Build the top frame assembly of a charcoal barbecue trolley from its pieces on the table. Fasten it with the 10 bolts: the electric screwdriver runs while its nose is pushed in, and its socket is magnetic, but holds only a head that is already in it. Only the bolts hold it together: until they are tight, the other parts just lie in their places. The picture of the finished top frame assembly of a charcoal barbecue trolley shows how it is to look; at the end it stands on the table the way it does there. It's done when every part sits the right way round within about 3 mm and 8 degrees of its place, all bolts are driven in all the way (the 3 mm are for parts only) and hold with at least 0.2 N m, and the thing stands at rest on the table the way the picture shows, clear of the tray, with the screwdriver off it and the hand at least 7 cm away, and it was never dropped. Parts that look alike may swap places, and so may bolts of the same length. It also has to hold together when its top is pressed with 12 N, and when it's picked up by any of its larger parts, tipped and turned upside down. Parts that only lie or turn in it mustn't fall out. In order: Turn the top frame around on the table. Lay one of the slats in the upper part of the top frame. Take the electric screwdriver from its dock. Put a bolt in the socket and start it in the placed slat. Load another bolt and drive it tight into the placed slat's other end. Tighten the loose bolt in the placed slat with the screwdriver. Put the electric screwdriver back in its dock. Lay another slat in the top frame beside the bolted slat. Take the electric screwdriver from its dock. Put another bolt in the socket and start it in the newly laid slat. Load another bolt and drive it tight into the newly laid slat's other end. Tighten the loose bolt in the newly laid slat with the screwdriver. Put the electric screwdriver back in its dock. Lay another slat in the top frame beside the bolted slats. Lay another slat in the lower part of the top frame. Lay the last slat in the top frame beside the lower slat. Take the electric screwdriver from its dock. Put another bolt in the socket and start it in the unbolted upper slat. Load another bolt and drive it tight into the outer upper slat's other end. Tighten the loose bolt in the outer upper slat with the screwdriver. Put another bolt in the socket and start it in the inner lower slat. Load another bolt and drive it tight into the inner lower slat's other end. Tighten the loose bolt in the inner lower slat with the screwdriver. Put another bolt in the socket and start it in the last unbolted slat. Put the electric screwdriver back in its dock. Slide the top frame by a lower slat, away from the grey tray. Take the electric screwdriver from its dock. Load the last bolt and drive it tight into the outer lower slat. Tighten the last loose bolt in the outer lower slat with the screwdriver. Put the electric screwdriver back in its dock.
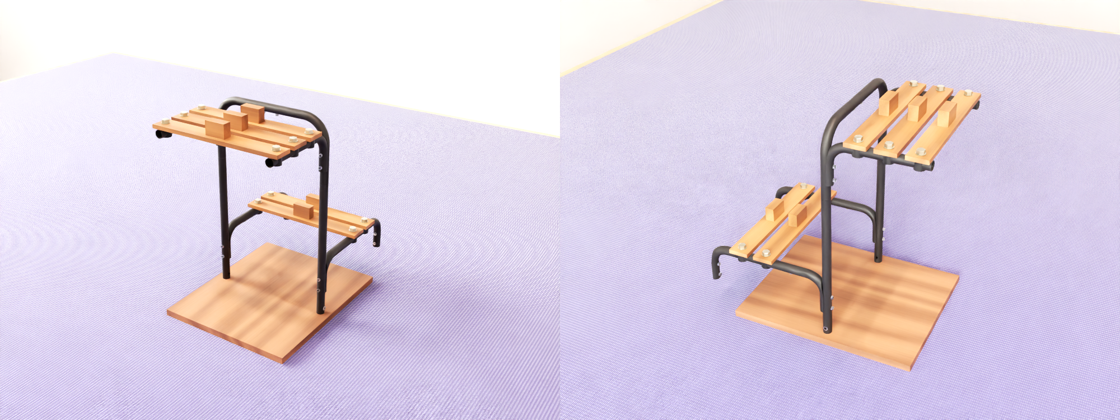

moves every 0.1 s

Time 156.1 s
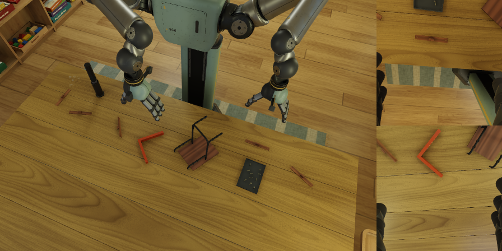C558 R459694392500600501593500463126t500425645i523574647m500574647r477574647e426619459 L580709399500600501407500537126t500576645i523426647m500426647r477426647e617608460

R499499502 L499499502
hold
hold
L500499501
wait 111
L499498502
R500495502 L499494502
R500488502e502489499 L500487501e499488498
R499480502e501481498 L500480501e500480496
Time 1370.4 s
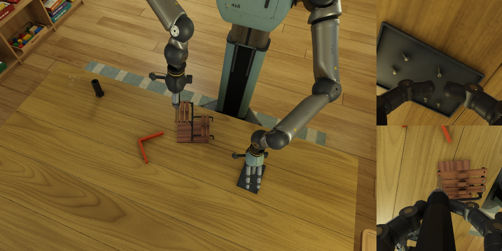C558 R490701406496600498502502600021t500478644i523577645m500517645r477578645e458599466 L571776366500600494502506600009t500514629i523397629m500488631r477398629e633689408

hold
R500499501
R500499501
hold
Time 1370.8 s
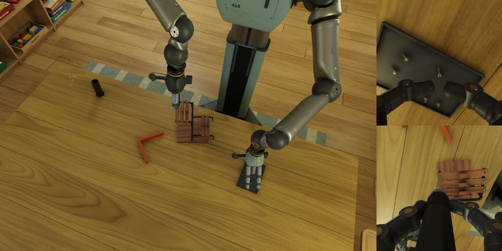C558 R490701406496600498502502600021t500478644i523577645m500517645r477578645e458599466 L571776366500600494502506600009t500514629i523397629m500488631r477398629e633689408

R500500502
R501500502
hold
hold
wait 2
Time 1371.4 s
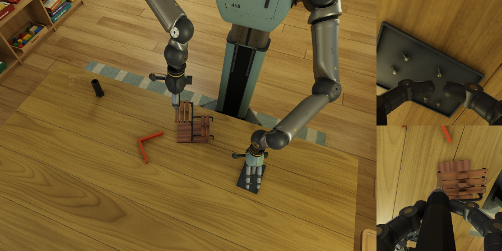C558 R490702406496600498502502600021t500478644i523577645m500517645r477578645e458600466 L571776366500600494502506600009t500514629i523397629m500488631r477398629e633689408

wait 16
R500499501
hold
R500500501
R500501501
R500501501
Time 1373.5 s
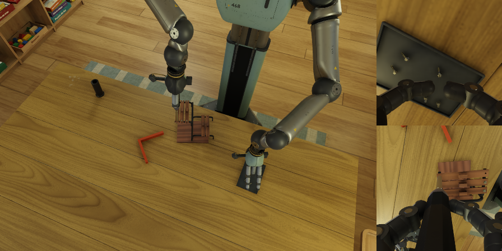C558 R490703406496600498502502600021t500478644i523577645m500517645r477578645e458600466 L571776366500600494502506600009t500514629i523397629m500488631r477398629e633689408

hold
R500499502
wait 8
R501499501
hold
hold
R500500502
hold
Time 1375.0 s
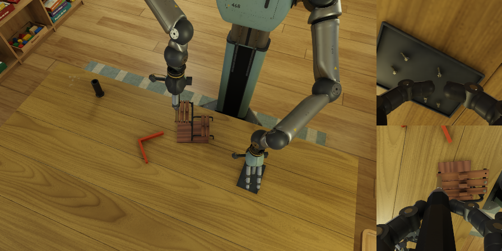C558 R490703406496600498502502600021t500478644i523577645m500517645r477578645e458600466 L571776366500600494502506600009t500514629i523397629m500488631r477398629e633689408

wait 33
R500499501
R500497501
R500496501
hold
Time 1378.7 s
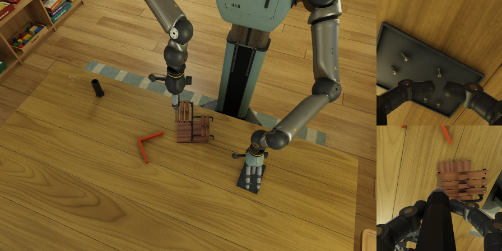C558 R490702406496600498502502600021t500478644i523577645m500517645r477578645e458600466 L571776365500600494502506600009t500514629i523397629m500488631r477398629e633689408

R500498501
R500501501
hold
hold
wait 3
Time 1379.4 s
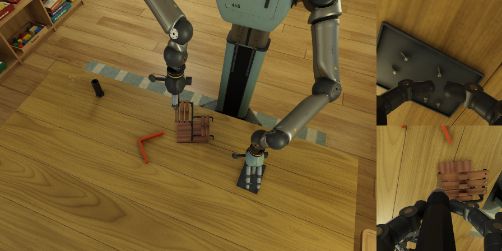C558 R490703406496600498502502600021t500478644i523577645m500517645r477578645e458601466 L571776366500600494502506600009t500514629i523397629m500488631r477398629e633689408

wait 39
R501498501
R501497501
hold
R500498501
R500500501
R501501501
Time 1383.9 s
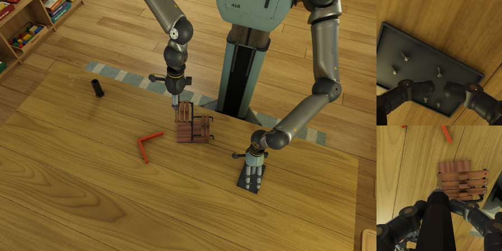C558 R490703406496600498502502600021t500478644i523577645m500517645r477578645e458601466 L571776366500600494502506600009t500514629i523397629m500488631r477398629e633689408

hold
R500500502m500471486
hold
hold
hold
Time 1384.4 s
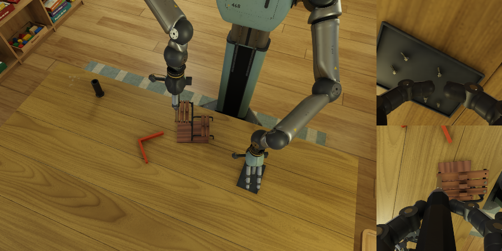C558 R490703406496600498502502600021t500478644i523577645m500517645r477578645e458601466 L571776366500600494502506600009t500514629i523397629m500488631r477398629e633689408

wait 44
R501499501
R501497501
R501496501
hold
R501499502
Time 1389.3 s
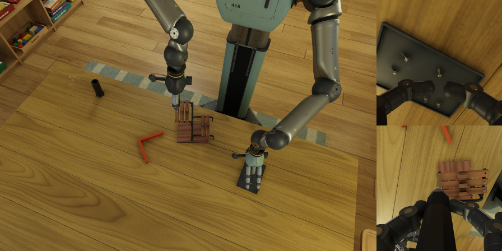C558 R490702406496600498502502600021t500478644i523577645m500517645r477578645e458600466 L571776365500600494502506600009t500514629i523397629m500488631r477398629e633689408

R500501502
R500501501
hold
hold
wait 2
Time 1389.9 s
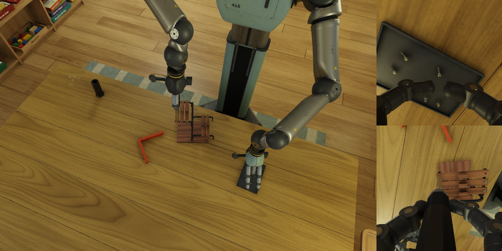C558 R490703406496600498502502600021t500478644i523577645m500517645r477578645e458601466 L571776366500600494502506600009t500514629i523397629m500488631r477398629e633689408

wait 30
R500499501
R500497501
hold
R500497502
R500498502
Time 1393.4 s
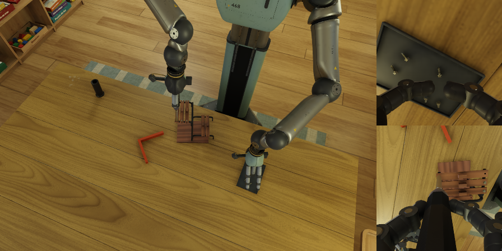C558 R490702406496600498502502600021t500478644i523577645m500517645r477578645e458600466 L571776365500600494502506600009t500514629i523397629m500488631r477398629e633689408

R500500501
hold
hold
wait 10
R501499502
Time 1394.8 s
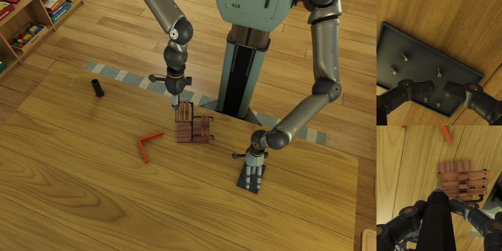C558 R490703406496600498502502600021t500478644i523577645m500517645r477578645e458601466 L571776366500600494502506600009t500514629i523397629m500488631r477398629e633689408

hold
R500500502
R500500501
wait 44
R500501502
R500503502
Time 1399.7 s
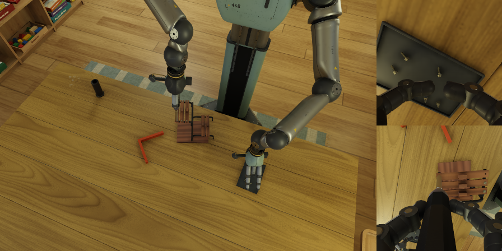C558 R490703406496600498502502600021t500478644i523577645m500517645r477578645e458601466 L571776366500600494502506600009t500514629i523397629m500488631r477398629e633689408

R500504502
R500504501
hold
Rm500471485
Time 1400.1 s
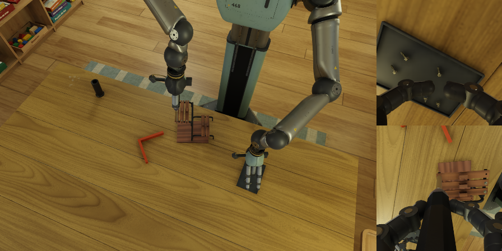C558 R490704406496600498502502600021t500479644i523577645m500517645r477578645e458601466 L571776366500600494502506600009t500514629i523397629m500488631r477398629e633689408

hold
hold
hold
hold
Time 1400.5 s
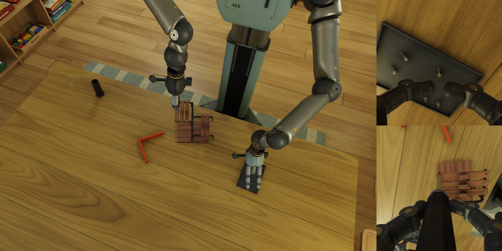C558 R490704406495600498502502600021t500479644i523577645m500517645r477578645e458601466 L571776366500600494502506600009t500514629i523397629m500488631r477398629e633689408

hold
hold
hold
hold
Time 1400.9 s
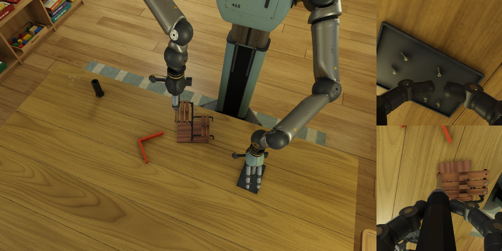C558 R490704406496600498502502600021t500479644i523577645m500517645r477578645e458601466 L571776366500600494502506600009t500514629i523397629m500488631r477398629e633689408

hold
hold
R500499501
R500498501
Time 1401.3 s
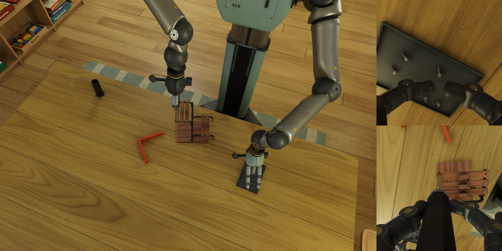C558 R490703406496600498502502600021t500479644i523577645m500517645r477578645e458601466 L571776366500600494502506600009t500514629i523397629m500488631r477398629e633689408

hold
hold
hold
hold
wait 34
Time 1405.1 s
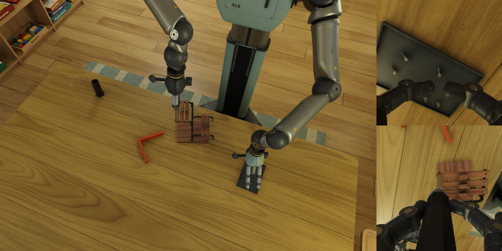C558 R490703406496600498502502600021t500479644i523577645m500517645r477578645e458601466 L571776366500600494502506600009t500514629i523397629m500488631r477398629e633689408

hold
hold
hold
hold
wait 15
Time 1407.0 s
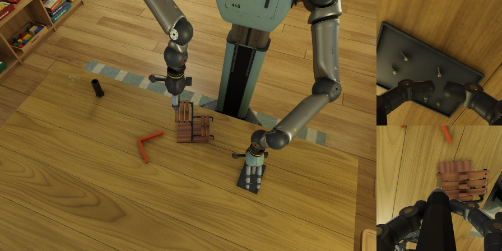C558 R490703406496600498502502600021t500479644i523577645m500517645r477578645e458601466 L571776366500600494502506600009t500514629i523397629m500488631r477398629e633689408

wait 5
R501499502499500500500
R504499505496500503500
R508499509493500507500
R511500512492500509500
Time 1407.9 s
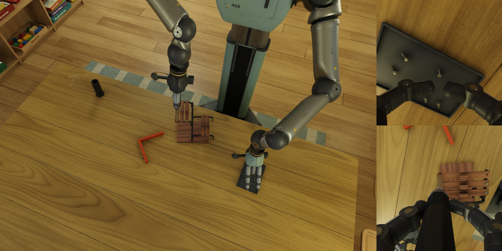C558 R491703408491599493502507600021t500479644i523577645m500517645r477578645e458600466 L571776365500600494502506600009t500514629i523397629m500488631r477398629e633689408

R512501512492500509500
R512501511492500508500
R512502510492500508500e515494490
R511503511492500509500
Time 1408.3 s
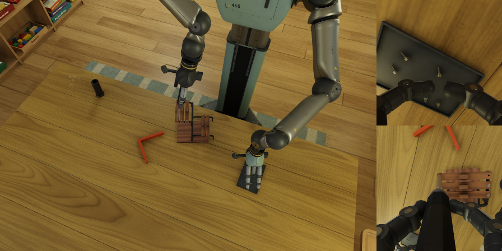C558 R496704412478596481501519598021t500478644i523577645m500517645r477578645e462597464 L571776366500600494502506600009t500514629i523397629m500488631r477398629e633689408

R512504511492500509500
R512505511492500509500
R510505511492500509500
R506502508495500505500
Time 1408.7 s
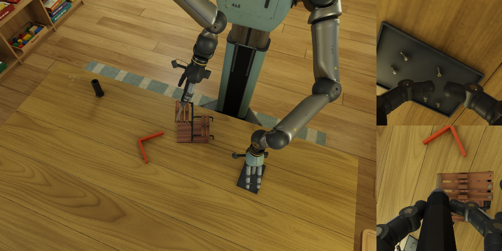C558 R500706416466589470497531595021t500479644i523577645m500517645r477578645e472596457 L571776366500600494502506600009t500514629i523397629m500488631r477398629e633689408

R502498504498500502500
R500493502
R501489503
R505484503501500499500
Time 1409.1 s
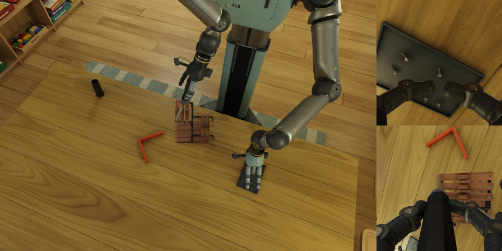C558 R501704417464588468496533594021t500479644i523577645m500517645r477578645e474595456 L571776365500600494502506600009t500514629i523397629m500488631r477398629e633689408

R511479503502501497500e505481509
R523476503504502494500e513474510
R534477504505503492500
R541483503507504491500
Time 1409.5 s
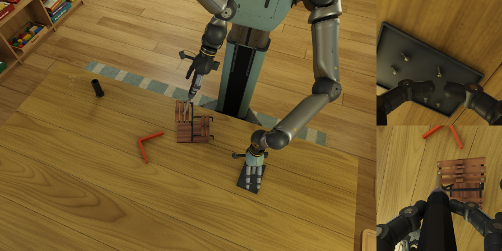C558 R510696418470592474501528596021t500479644i523577645m500517645r477578645e478586460 L571776366500600494502506600009t500514629i523397629m500488631r477398629e633689408

R545487502508505489500e513499494
R546490502508505489500
R546490504508505489500
R545491505509505489500
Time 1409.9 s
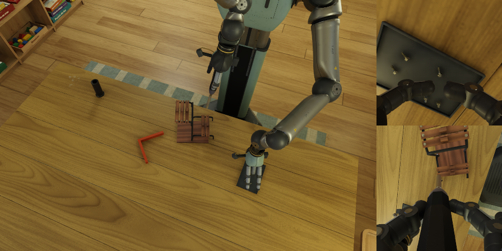C558 R530691419483598487512515598021t500479644i523577645m500517645r477578645e483586457 L571776365500600494502506600009t500514629i523397629m500488631r477398629e633689408

R544491505509505489500
R536493504507504491500
R528495503505503494500e510505493
R515498503503502496500
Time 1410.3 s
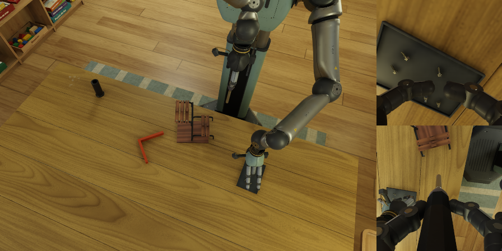C558 R546689420495600499519502598021t500479644i523577645m500517645r477578645e488589453 L571776365500600494502506600009t500514629i523397629m500488631r477398629e633689408

R505499502
R500500502
hold
hold
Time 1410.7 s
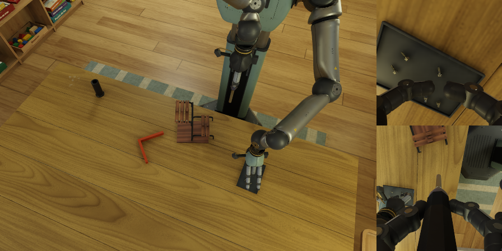C558 R548689420497600500520501598021t500479644i523577645m500517645r477578645e488590452 L571776365500600494502506600009t500514629i523397629m500488631r477398629e633689408

hold
hold
hold
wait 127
L499501501499501500500
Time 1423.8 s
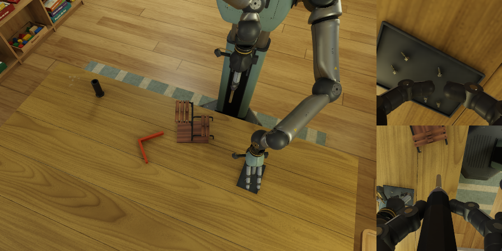C558 R548689420497600500520501598021t500479644i523577645m500517645r477578645e488590452 L571776365500600493502507600009t500514629i523397629m500488631r477398629e633689408

L499506501497503500500
L499510501496504500500
L498512501496503500500
L499512501
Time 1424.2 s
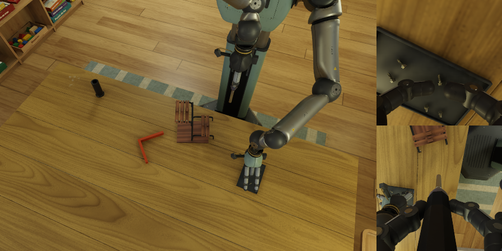C558 R548689420497600500520501598021t500479644i523577645m500517645r477578645e488590452 L571781365500599489506511599009t500514629i523397629m500488631r477398629e634691409

L499509501499501500500
L499504501
L500502501
hold
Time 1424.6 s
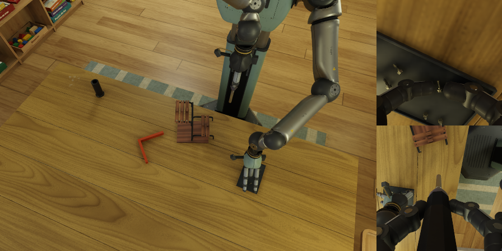C558 R548689420497600500520501598021t500479644i523577645m500517645r477578645e488590452 L571783365500599488507512599009t500514629i523397629m500488631r477398629e634691410

L500499502
hold
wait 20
L500501501
L499502500
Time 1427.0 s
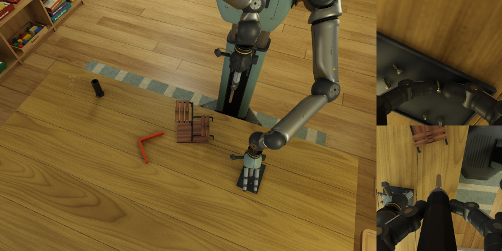C558 R548689420497600500520501598021t500479644i523577645m500517645r477578645e488590452 L571783365499599488507512599008t500514628i523397629m500488631r477398629e634691410

L499504501
Lt500501502
L500503501
Lt500502503
Lt500503504
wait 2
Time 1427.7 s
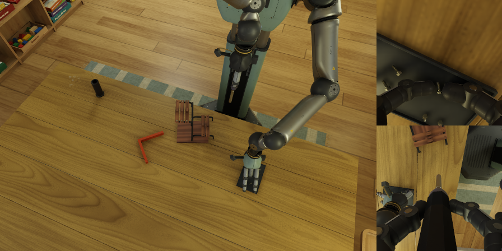C558 R548689421497600500520501598021t500479644i523577645m500517645r477578645e488590452 L570783365499599489507511599008t500513627i523397629m500488631r477398629e633692410

Lt500503505
Lt500504505e498508507
hold
hold
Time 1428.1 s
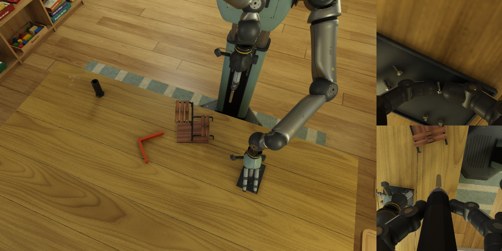C558 R548689421497600500520501598021t500479644i523577645m500517645r477578645e488590452 L570783365499599489507511599008t500513628i523397629m500488631r477398629e633693411

Lt500504505
hold
Lt500502502m500501500
L500505501t500499500i500502502m500504498r500502502
L500506501i500505504m500505497r500506505
Lt500499500i500506505
L501505501t500499501i500506505m500503499r500506505
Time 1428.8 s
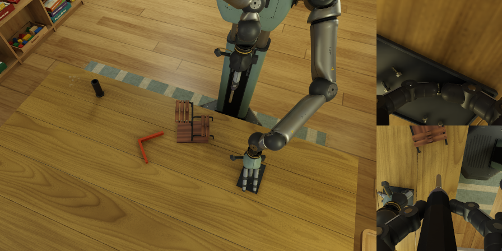C558 R548689421497600500520501598021t500479644i523577645m500517645r477578645e488590452 L570784365499599489507511599002t500511626i523402633m500492628r477402633e632693411

L501505501i500506505r500506505
L501505501i500506505m500502500r500507505
L501505500t500499502i500506504
L501505500i500503502
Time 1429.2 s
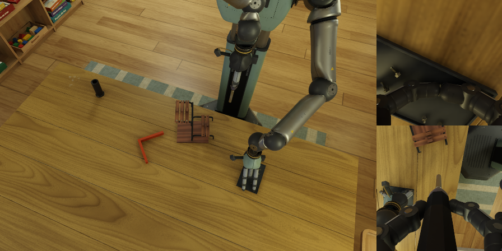C558 R548689421497600500520501598021t500479644i523577645m500517645r477578645e488590452 L570784365499599489507511599000t500510625i523407638m500494628r477409639e632693411

Lt500499502i500503502m500501500r500504503
Lt500499502i500505503m500502500r500505503
Lr500503502
Lt500499502r500501500
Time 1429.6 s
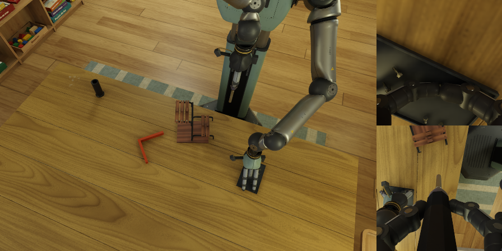C558 R548689421497600500520501598021t500479644i523577645m500517645r477578645e488590452 L570784365499599488507512599000t500510626i523409639m500494629r477411640e632693411

Li500505503r500502501
Li500506504r500503502
Lm500503499r500505503
Lr500504502
Li500504502
Lt500498501i500503502r500504502
Li500504502r500505503
Li500505503r500506503
hold
Li500506503
Lr500506503
Li500506503r500506503
